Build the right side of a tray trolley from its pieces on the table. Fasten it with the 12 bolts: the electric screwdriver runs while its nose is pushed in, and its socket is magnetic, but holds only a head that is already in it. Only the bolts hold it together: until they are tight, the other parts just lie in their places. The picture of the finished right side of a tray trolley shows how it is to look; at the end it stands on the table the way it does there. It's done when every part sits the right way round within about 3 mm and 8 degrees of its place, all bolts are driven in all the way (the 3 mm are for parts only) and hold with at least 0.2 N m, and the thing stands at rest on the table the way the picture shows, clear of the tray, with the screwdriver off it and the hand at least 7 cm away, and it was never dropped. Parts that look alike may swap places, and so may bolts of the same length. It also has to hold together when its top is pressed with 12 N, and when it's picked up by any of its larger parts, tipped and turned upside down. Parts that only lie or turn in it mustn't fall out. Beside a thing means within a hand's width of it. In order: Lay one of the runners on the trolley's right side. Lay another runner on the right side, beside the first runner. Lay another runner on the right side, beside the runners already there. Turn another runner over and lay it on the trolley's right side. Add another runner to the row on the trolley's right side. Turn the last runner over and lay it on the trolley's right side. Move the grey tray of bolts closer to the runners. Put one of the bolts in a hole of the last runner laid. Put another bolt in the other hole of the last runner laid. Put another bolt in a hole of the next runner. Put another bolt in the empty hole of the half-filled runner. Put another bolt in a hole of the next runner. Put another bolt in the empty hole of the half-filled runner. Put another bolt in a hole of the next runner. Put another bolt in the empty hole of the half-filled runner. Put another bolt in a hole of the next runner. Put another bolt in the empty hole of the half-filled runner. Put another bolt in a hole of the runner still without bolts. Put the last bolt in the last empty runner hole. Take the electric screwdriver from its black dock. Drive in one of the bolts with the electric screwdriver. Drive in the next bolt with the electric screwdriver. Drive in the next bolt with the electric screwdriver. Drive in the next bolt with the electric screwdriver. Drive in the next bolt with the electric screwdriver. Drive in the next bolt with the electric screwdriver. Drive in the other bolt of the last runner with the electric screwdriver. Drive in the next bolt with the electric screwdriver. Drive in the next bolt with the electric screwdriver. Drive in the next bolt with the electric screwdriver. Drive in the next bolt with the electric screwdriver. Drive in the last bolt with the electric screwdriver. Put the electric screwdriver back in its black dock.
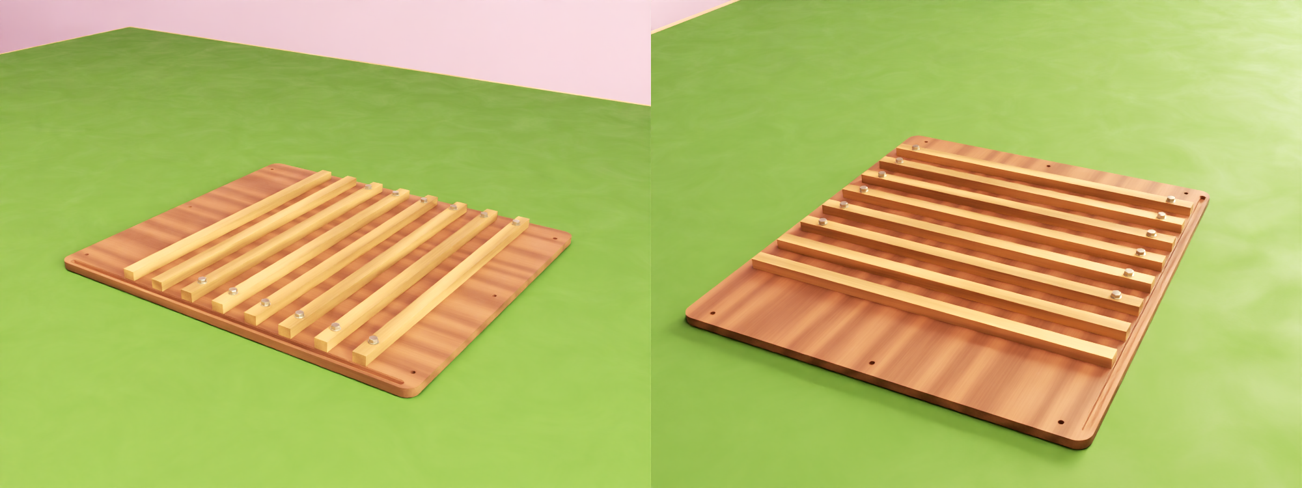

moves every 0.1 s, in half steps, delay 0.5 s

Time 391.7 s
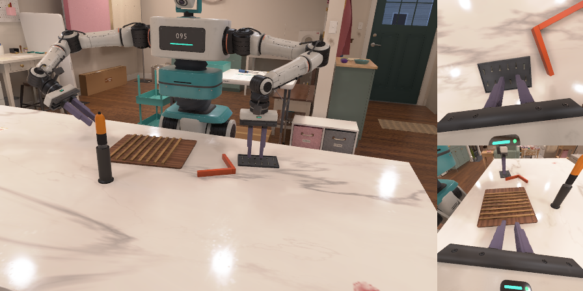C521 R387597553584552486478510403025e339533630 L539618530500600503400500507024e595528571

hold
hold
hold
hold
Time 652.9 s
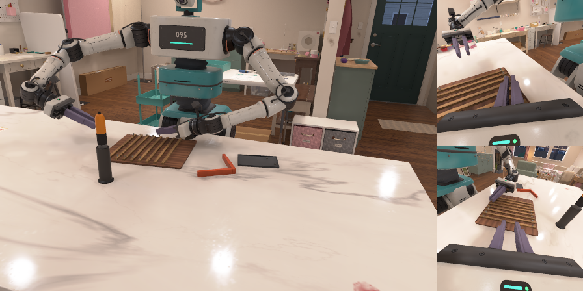C521 R389599551590544494493500400025e343538622 L443612575415529545547500588006e568568563

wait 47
L502502499
hold
hold
L500502500
hold
hold
L500500500
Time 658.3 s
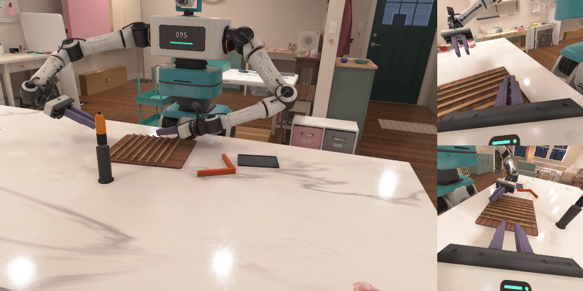C521 R389599551590544494493500400025e343538622 L443612575415529545547500588006e568568564

hold
L500502500
hold
L500502500
L500502500
L500504500
L500504500
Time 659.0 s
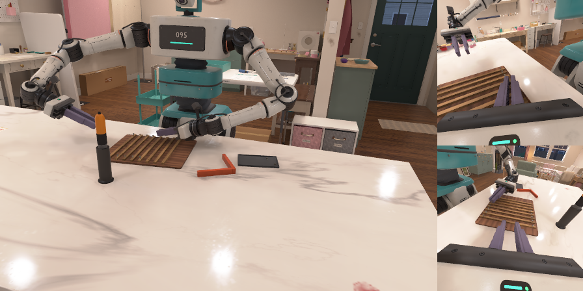C521 R389599551590544494493500400025e343538622 L443613575415529545547500588006e568568564

hold
hold
hold
hold
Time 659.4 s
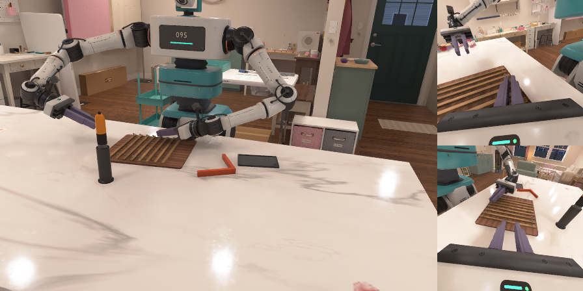C521 R389599551590544494493500400025e343538622 L443613575415529545547500588006e568569564

hold
hold
hold
hold
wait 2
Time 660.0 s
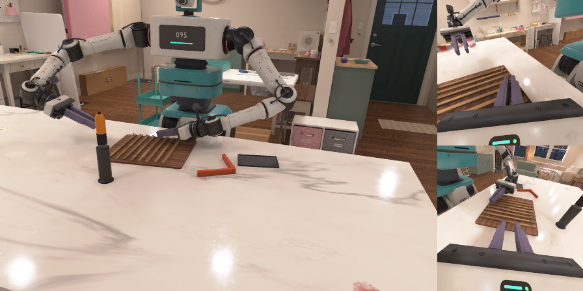C521 R389599551590544494493500400025e343538622 L443614575415529545547500588006e568569564

hold
hold
hold
hold
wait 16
